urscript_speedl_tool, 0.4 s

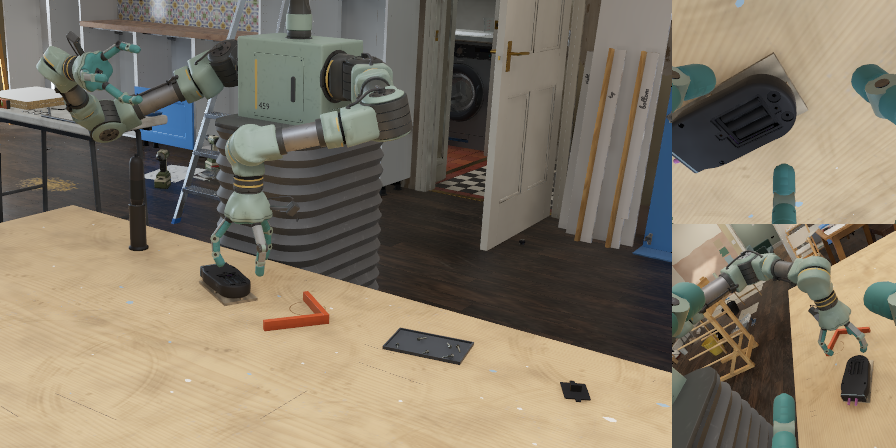R -458 264 1955, 80 0 -59, -29 87 -40, 110, tips 0 -63 146, 55 32 147, -55 32 146. L -162 600 1701, 0 100 0, 49 0 -87, 95, tips 0 56 146, 48 -28 146, -48 -28 146. Base. Camera 689, 1 29 96, 100 -3 0

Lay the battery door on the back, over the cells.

speedl(in_tool([0.000, 0.000, -0.001, 0.00, 0.00, 0.00]), a=5) # right
rq_move(58) # right
set_thumb([0.000, 0.000, 0.000]) # right
set_index([0.000, 0.000, 0.000]) # right
set_middle([0.000, 0.000, 0.000]) # right
speedl(in_tool([0.000, 0.000, 0.000, 0.00, 0.00, 0.00]), a=5) # left
rq_move(83) # left
set_thumb([0.000, 0.000, 0.000]) # left
set_index([0.000, 0.000, 0.000]) # left
set_middle([0.000, 0.000, 0.000]) # left
set_base([-0.003, 0.204, 0.004])
